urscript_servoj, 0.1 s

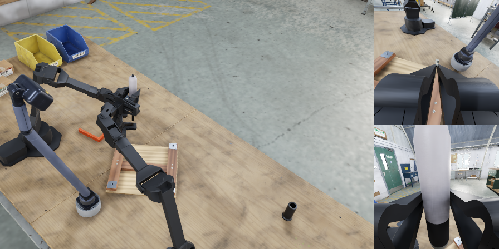R joints 85 24 53 -87 72 -103, 301 42 451, 97 23 2, 23 -97 0, 32. L joints 46 13 103 65 73 75, 221 51 177, -56 -67 -49, -80 60 8, 2. Camera -453 -778 1339, 59 43 -69, 66 -74 10
servoj([1.4787, 0.4135, 0.9268, -1.5117, 1.2511, -1.8055]) # right
rq_move(132) # right
servoj([0.7993, 0.2226, 1.8002, 1.1398, 1.2688, 1.3079]) # left
rq_move(248) # left

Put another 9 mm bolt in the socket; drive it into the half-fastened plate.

servoj([1.4876, 0.4136, 0.9193, -1.5008, 1.2642, -1.8133]) # right
rq_move(172) # right
servoj([0.7858, 0.1625, 1.9556, 1.4632, 1.2518, 1.0859]) # left
rq_move(255) # left
